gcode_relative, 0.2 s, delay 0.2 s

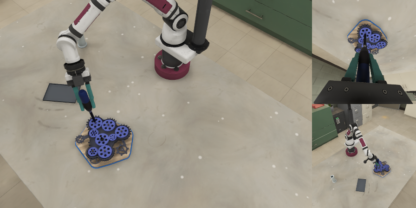R 477 -6 166, 22 43 -88, -85 52 5, 30. Camera 731 574 1024, -42 -39 -82, -68 73 0

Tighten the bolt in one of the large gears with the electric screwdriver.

G91 G1 X-0.1 Y0.1 Z-3.1 A0.0 B0.0 C0.0 S19.6
